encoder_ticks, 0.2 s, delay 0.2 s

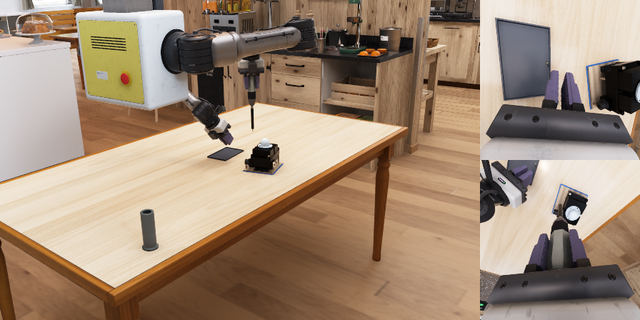R joints 95 27 -100 98 92 -81 -153, 526 -78 331, 2 1 -100, 70 -71 1, 30. L joints 75 22 -123 96 19 -44 -62, 525 48 83, 55 -28 -79, -9 -96 28, 9. Torso joints 429. Base. Camera -1072 -1215 733, 75 57 -34, 59 -80 -3
3124,2350,911,3166,3093,1131,303,30,2897,2303,650,3144,2259,1545,1345,9,429,0,0,2048

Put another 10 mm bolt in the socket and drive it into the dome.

3112,2416,900,3188,3078,1137,375,0,2918,2219,680,2957,2845,1524,1086,10,430,0,0,2048
